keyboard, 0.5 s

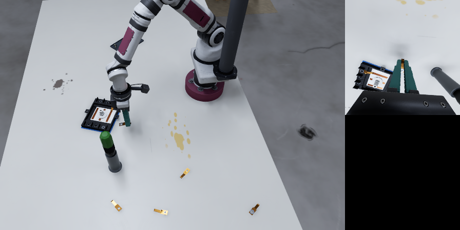R -165 842 633, 2 100 -6, 14 -6 -99, 7. Camera 1661, 0 78 62, 100 -1 0

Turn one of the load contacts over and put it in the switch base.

> a48 r3 w16 k3 q34 j2 x7
